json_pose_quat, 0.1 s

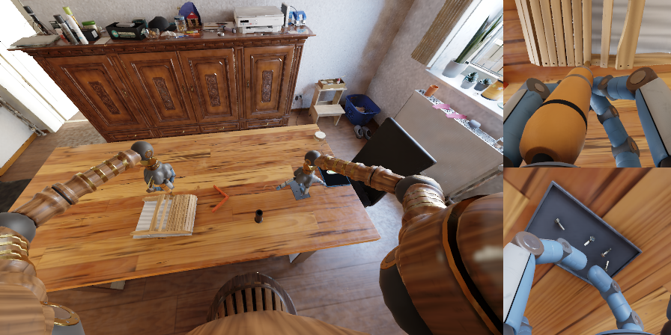R 642 -398 35, 0 0 -100, -100 4 0, 9, tips 0 -15 163, 146 0 158, 0 14 163, -146 0 158. L 679 364 169, 1 0 -100, -64 77 -1, 6, tips 0 18 175, 9 -11 171, -6 -8 173, -8 6 172. Base. Camera 111 -12 989, 61 -9 -79, -14 -99 0
{"right": {"position": [0.642, -0.398, 0.035], "rotation": [0.001, -0.692, 0.721, -0.001], "gripper": 0.009, "thumb": [0.000, -0.015, 0.163], "index": [0.146, 0.000, 0.158], "middle": [0.000, 0.014, 0.163], "ring": [-0.146, 0.000, 0.158]}, "left": {"position": [0.679, 0.364, 0.169], "rotation": [0.004, -0.340, 0.941, -0.002], "gripper": 0.006, "thumb": [0.000, 0.018, 0.175], "index": [0.009, -0.011, 0.171], "middle": [-0.006, -0.008, 0.173], "ring": [-0.008, 0.006, 0.172]}, "base": [0.000, 0.000, 0.000]}

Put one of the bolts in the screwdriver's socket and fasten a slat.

{"right": {"position": [0.643, -0.398, 0.034]}, "left": {"position": [0.677, 0.365, 0.165], "rotation": [0.001, -0.339, 0.941, 0.001], "gripper": 0.000, "thumb": [0.000, 0.009, 0.170], "index": [0.001, 0.000, 0.166], "middle": [0.000, 0.003, 0.166], "ring": [0.002, 0.000, 0.166]}}
